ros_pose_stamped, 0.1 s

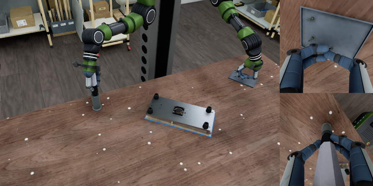R 237 -694 908, 0 1 -100, -66 75 1, 19, tips 0 -18 145, 12 17 146, -12 20 146. L 527 100 783, -19 -9 -98, 89 42 -21, 0, tips 0 4 128, 12 -4 130, -12 -4 130. Base. Camera 1071 -1044 1683, -59 44 -68, 59 81 2
right_pose: {position: {x: 0.2366, y: -0.6942, z: 0.9076}, orientation: {x: -0.350, y: 0.937, z: 0.006, w: 0.004}}
right_gripper: {position: 0.0194}
right_thumb: {thumb_x: 0.0000, thumb_y: -0.0181, thumb_z: 0.1449}
right_index: {index_x: 0.0115, index_y: 0.0170, index_z: 0.1457}
right_middle: {middle_x: -0.0115, middle_y: 0.0199, middle_z: 0.1458}
left_pose: {position: {x: 0.5268, y: 0.0999, z: 0.7829}, orientation: {x: -0.534, y: -0.839, z: 0.087, w: 0.056}}
left_gripper: {position: 0.0000}
left_thumb: {thumb_x: 0.0000, thumb_y: 0.0035, thumb_z: 0.1276}
left_index: {index_x: 0.0115, index_y: -0.0035, index_z: 0.1300}
left_middle: {middle_x: -0.0115, middle_y: -0.0043, middle_z: 0.1299}
base: {forward: 0.0000, left: 0.0000, turn_left: 0.000}

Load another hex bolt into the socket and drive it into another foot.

right_pose: {position: {x: 0.2369, y: -0.6950, z: 0.9412}, orientation: {x: -0.350, y: 0.937, z: 0.007, w: 0.004}}
right_gripper: {position: 0.0044}
right_thumb: {thumb_x: 0.0000, thumb_y: 0.0103, thumb_z: 0.1314}
right_index: {index_x: 0.0115, index_y: -0.0067, index_z: 0.1347}
right_middle: {middle_x: -0.0115, middle_y: -0.0049, middle_z: 0.1347}
left_pose: {position: {x: 0.5297, y: 0.0939, z: 0.8034}, orientation: {x: -0.505, y: -0.853, z: 0.128, w: 0.043}}
left_thumb: {thumb_x: 0.0000, thumb_y: 0.0024, thumb_z: 0.1272}
left_index: {index_x: 0.0115, index_y: -0.0026, index_z: 0.1290}
left_middle: {middle_x: -0.0115, middle_y: -0.0024, middle_z: 0.1289}
base: {forward: 0.0000, left: 0.0002, turn_left: 0.000}
